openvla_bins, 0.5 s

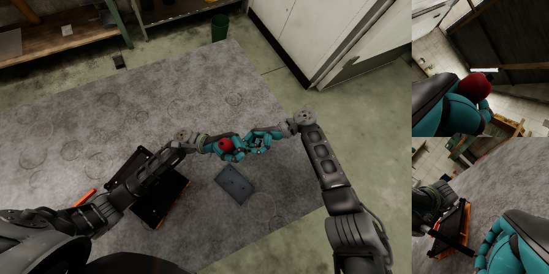R 160 60 631, -52 85 -7, -75 -42 52, 0, tips 19 40 106, 19 55 107, 6 45 63, -10 44 56. L 99 72 448, 53 69 -49, -65 70 29, 0, tips 35 -64 103, 20 -39 67, 5 -38 67, -10 -35 61. Base. Camera 736, 0 -36 -93

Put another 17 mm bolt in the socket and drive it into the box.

128 128 128 128 128 128 17 127 122 128 127 132 128 128 127 136 128 126 135 128 128 128 128 128 128 0 128 128 128 128 128 128 128 128 128 128 128 128 128 128 128
